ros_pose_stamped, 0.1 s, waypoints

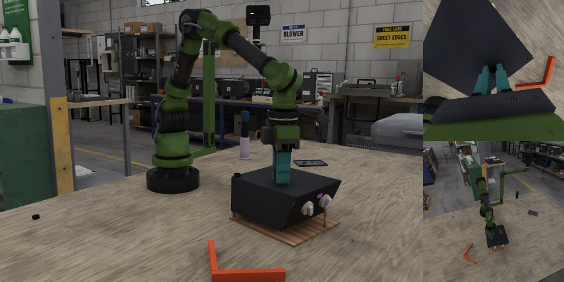R 426 -76 131, 0 0 -100, 71 -71 0, 16. Camera 821 -805 378, -62 76 -20, 77 64 0
pose: {position: {x: 0.4264, y: -0.0756, z: 0.1307}, orientation: {x: 0.924, y: 0.383, z: 0.001, w: 0.000}}
gripper: {position: 0.0163}

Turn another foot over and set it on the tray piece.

pose: {position: {x: 0.4439, y: -0.0938, z: 0.1637}, orientation: {x: 0.924, y: 0.382, z: 0.002, w: -0.002}}
gripper: {position: 0.0134}
